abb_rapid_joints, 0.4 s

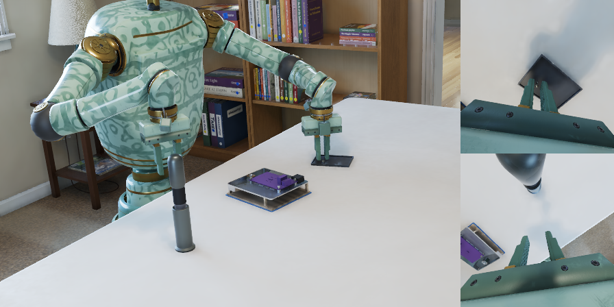R joints 60 64 -38 110 131 -139 119, 460 -373 923, -1 0 -100, -50 -87 0, 33. L joints 68 29 -64 82 99 -115 38, 554 178 783, -1 0 -100, 73 69 0, 13. Torso joints 256. Base. Camera 1507 -1424 1476, -59 73 -34, 79 61 -8
T_ROB_R: MoveAbsJ [59.6,63.7,-38.0,109.8,130.6,-138.5,119.1], vmax, fine, tool0;
T_ROB_R: g_MoveTo 33.5;
T_ROB_L: MoveAbsJ [67.9,28.6,-63.8,82.3,98.7,-115.3,37.6], vmax, fine, tool0;
T_ROB_L: g_MoveTo 13.4;
Set_torso [255.9];
Set_base [0.0,0.0,0.0];

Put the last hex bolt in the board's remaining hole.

T_ROB_L: MoveAbsJ [66.9,28.5,-63.6,82.0,97.0,-113.8,35.8], vmax, fine, tool0;
Set_base [0.0,-0.1,0.0];
